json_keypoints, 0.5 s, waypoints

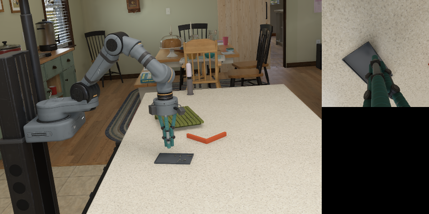R 585 -120 52, 0 -1 -100, 1 100 -1, 12. Base. Camera 714 -1600 631, -10 96 -27, 99 8 -8
{"arm": {"points": [584.8, -119.8, 171.8, 584.5, -136.3, 51.9, 584.7, -104.6, 51.7]}, "base": [0.0, 0.0, 0.000]}

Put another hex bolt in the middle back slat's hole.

{"arm": {"points": [608.9, -138.1, 142.7, 608.5, -154.7, 22.8, 608.3, -123.0, 22.6]}}
